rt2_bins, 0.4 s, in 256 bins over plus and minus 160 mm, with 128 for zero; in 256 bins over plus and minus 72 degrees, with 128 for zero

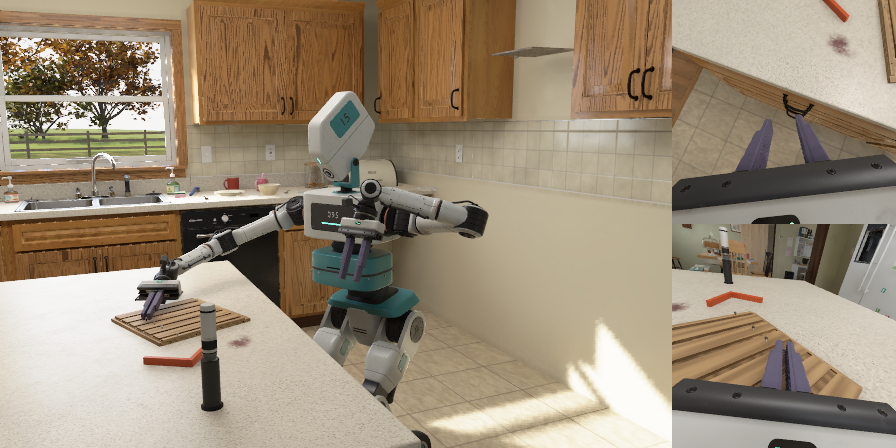R 720 -279 34, 77 57 -29, 59 -80 0, 6. L 419 268 171, 42 0 -91, 0 -100 0, 40. Base. Camera 1758 1255 594, -78 -60 -16, -61 79 -1

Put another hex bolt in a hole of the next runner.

0 128 128 128 128 128 128 213 128 128 128 128 128 128 176 128 128 128
